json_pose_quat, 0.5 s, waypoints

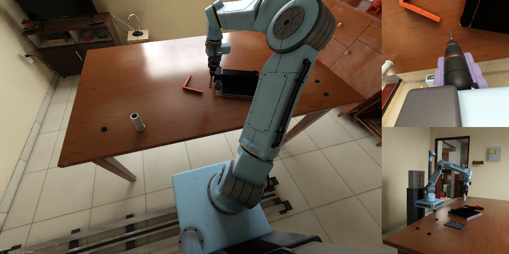R 591 -74 218, 0 0 -100, 0 -100 0, 33. Base. Camera 8 168 636, 52 -13 -84, -24 -97 0
{"arm": {"position": [0.591, -0.074, 0.218], "rotation": [0.002, -1.000, 0.001, 0.000], "gripper": 0.033}, "base": [0.000, 0.000, 0.000]}

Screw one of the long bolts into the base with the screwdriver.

{"arm": {"position": [0.667, -0.231, 0.250], "rotation": [-0.001, -1.000, 0.001, 0.002], "gripper": 0.000}}
